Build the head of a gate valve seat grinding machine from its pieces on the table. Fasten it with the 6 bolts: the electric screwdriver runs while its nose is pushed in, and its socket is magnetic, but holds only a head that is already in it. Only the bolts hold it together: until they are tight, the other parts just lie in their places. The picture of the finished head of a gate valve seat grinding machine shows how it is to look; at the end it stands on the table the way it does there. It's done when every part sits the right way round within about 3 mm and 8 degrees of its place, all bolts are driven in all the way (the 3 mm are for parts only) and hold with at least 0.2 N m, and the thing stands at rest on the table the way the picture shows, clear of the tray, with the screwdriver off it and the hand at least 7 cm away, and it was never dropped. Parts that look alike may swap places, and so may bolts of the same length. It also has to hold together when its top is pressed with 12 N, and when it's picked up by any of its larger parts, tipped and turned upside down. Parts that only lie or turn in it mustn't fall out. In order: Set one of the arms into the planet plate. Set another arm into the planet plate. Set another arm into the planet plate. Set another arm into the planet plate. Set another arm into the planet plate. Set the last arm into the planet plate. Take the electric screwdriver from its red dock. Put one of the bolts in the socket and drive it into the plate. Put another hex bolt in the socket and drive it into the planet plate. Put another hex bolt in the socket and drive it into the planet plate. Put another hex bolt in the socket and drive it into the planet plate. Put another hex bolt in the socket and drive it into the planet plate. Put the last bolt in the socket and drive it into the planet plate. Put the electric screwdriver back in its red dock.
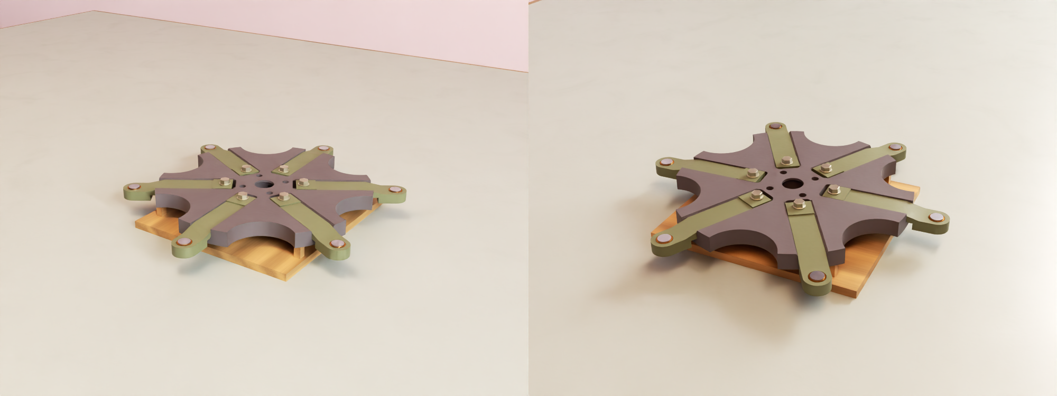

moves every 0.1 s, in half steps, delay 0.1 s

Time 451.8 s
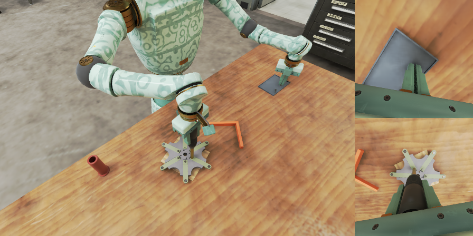C552 R502635330502600497430500429035e433581356 L628678437500600500588500452003e588630497

hold
hold
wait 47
L500498500
R500502500 L500490500
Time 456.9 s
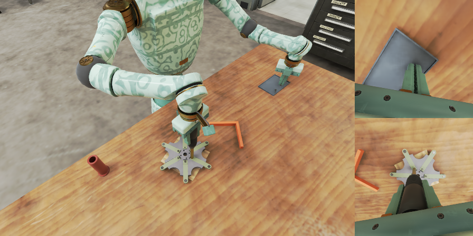C552 R502635330502600497429500430035e433581356 L628678437500600500588500452003e588630497

R498496501 L499478498
R498494501 L490464493497502502500
R498490501 L474452485493504508500
R502476506 L452448476486504515500
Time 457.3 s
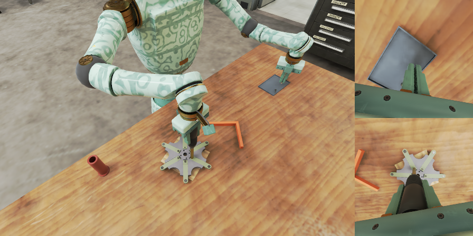C552 R502634330502600498429500430035e433580356 L626673436499600498587500451003e588629497

R506460515 L433450465481506522500
R513450533 L415458457478510527500
R519446548 L401466449476512531500e483514490
R530442565 L395472444473512533500
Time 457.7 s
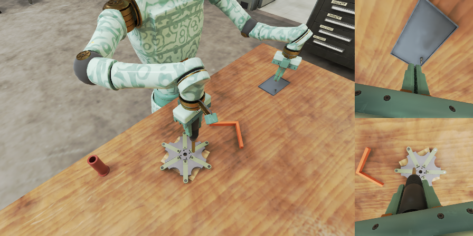C552 R504626335503600498429500430035e433577356 L611663427483597484584506446003e589629498

R536442581 L396472443471512532500
R536442588 L396470446470510530500e462530483
R536444588 L395470444467510530500
R536444588 L396472446467510530500
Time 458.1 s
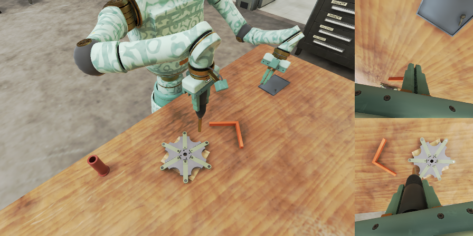C552 R512614352502600497429500430035e438569356 L588657415460585467577512437003e582634495

R538446587 L397474447467510530500e440536478
R537448585 L399476449467508530500
R535454579 L397478447468508527500e419534473
R528468564 L397478447467506525500
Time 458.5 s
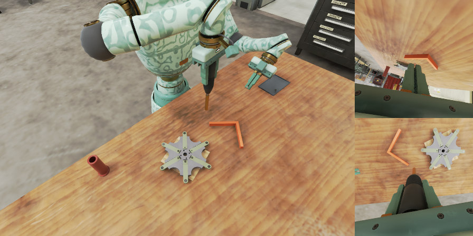C552 R520603370502600497429500430035e447559358 L566651403441564452570511429003e570642490

R519482548 L399478449465506527500e408526472
R512494529 L400478451465506527500
R504502512 L401480449467504525500e405512471
R501502504 L409484453470502523500
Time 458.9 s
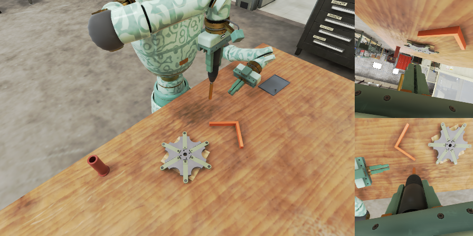C552 R524600379502600498429500430035e453554360 L544647391428538442564505423003e551647483

L417488457475502519500e442502486
L436494466484502512500e476500495
L455498474490500507500e493500498
L472502483495500504500
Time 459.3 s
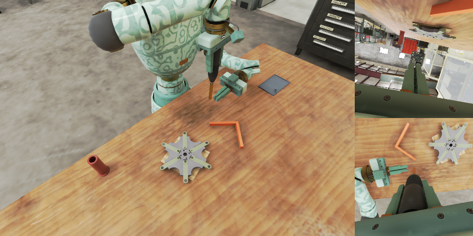C552 R524601379502600498429500430035e453554360 L528644382423518439563500422003e538648480

L486504491e507500502
L495500496
hold
hold
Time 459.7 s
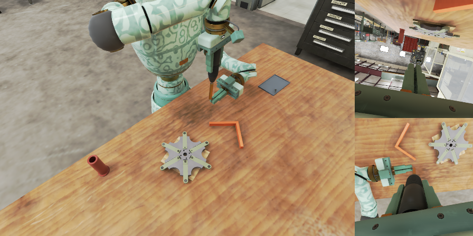C552 R524601379502600498429500430035e453554360 L525645380423517438563500422003e538647479

hold
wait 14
L496498501
L492498496
L488496494
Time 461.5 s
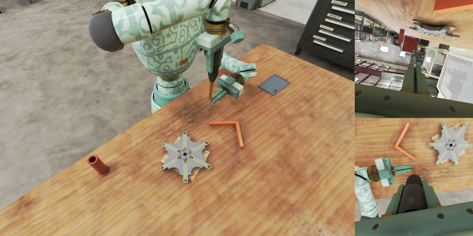C552 R524601379502600498429500430035e453554360 L525645380423517438563500422003e538648479

L488496494e504500499
L492496496
L496494498e514500505
L498490501
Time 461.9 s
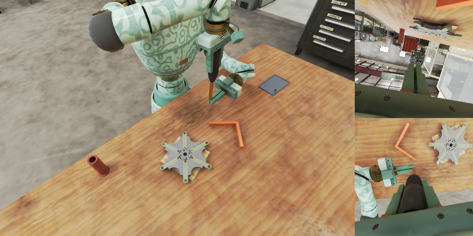C552 R524601379502600498429500430035e453554360 L523644379423517438563500422003e539647479

L498488501
L498488501
L500486500
L501484502
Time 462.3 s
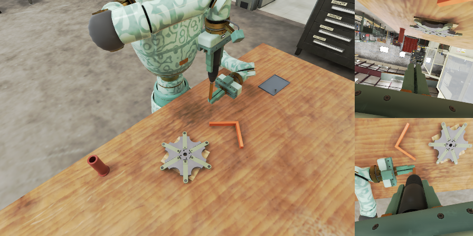C552 R524600379502600498429500430035e453554360 L523643379423518438563500422003e540647479

L498484501
L498486501
L500488500
L501490502
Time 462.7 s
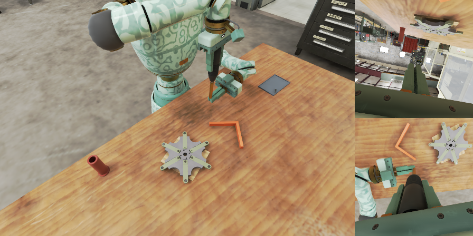C552 R524600379503600498429500430035e453553360 L523641379423518438563500422002e541647479

hold
L498498501
L498504501
L498504501
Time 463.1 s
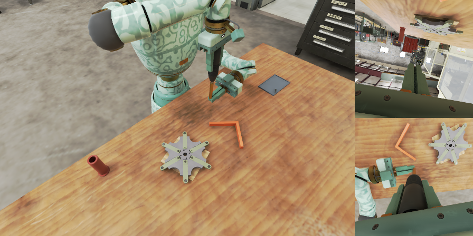C552 R524600379502600498429500430035e453553360 L523641379423518439562500422002e541647479

hold
hold
hold
hold
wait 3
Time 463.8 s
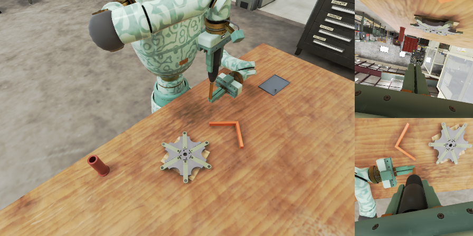C552 R524601379502600498429500430035e453554360 L523641379423517438563500422002e541647479

hold
hold
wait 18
L500500500500500500514
L500500500500500500513
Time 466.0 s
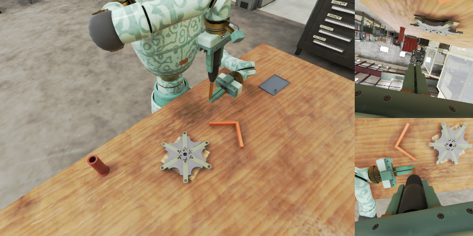C552 R524601379502600498429500430035e453554360 L523641379423517438563500422002e541647479

hold
hold
L504500505
L511500512
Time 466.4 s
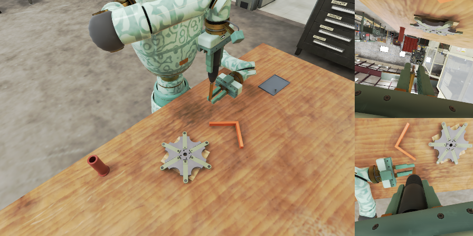C552 R524601379502600498429500430035e453554360 L523641379423517438563500422015e541647479

R496498498 L523500520502498499500
R490504490 L540502530505498494500
R479512476 L562504538513496488503
R466522458 L581508541524492482500e566494528
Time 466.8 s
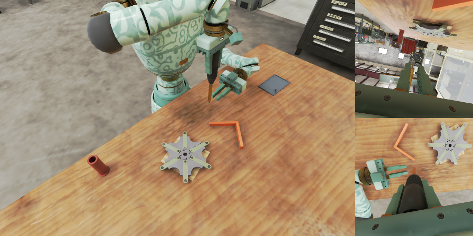C552 R522602377502600498429500430035e452555360 L530642384425522438564501423015e545648483

R454530442 L593514543530490477495
R444536430 L598518543534488472500
R438540424 L601520544536486468500e585472523
R436540423500500500500 L601522544536486468500
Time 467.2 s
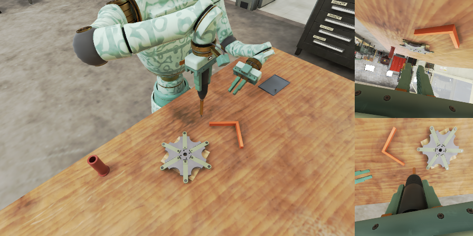C552 R512610363503600498429501430035e441561357 L551646393437549440571506430013e561645489

R438540424 L603524543536484468500
R442540431 L604524544536484468500e565462516
R452540441 L603526547536482468500
R465538457 L603528547535482466503
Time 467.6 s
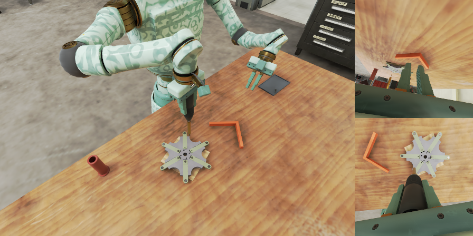C552 R499619347503600498429501430035e427570357 L573651403459577451580505441013e577638494

R478532474 L603528547533482467500e543468510
R490524490 L603526547532480466495
R497518500 L601528547529480465500
R500510503 L599530545527482467500
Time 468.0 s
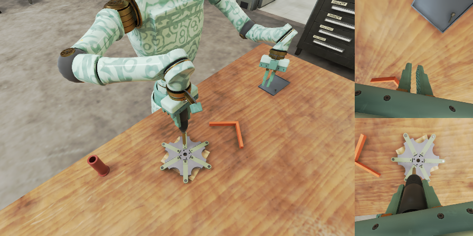C552 R495627342503600498429501430035e423575357 L596657413486594468588497453011e587631497

R500504503 L587534542525482471500e509490498
R500500500 L569538531519486475500
L546542521514492482500
L524542512507496490500
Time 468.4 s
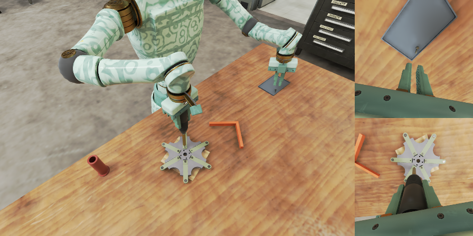C552 R495628342503600498429501430035e423576357 L613665421508598484592486462011e590628498

L506536505502498496500
L500526503
L498514501
hold
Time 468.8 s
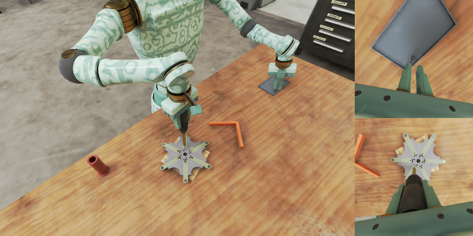C552 R495628342503600498429501430035e423576357 L615672422511598486592484464011e588629498

hold
hold
hold
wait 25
R498500501
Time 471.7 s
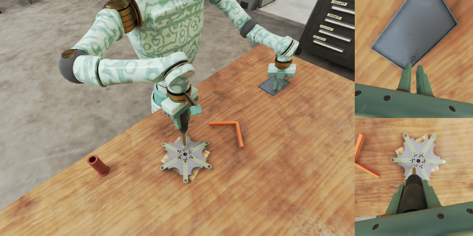C552 R495628342503600498429501430035e423576357 L615672422511598486592484464011e588630498

R498504501
R500506500
R500504500
R500502500
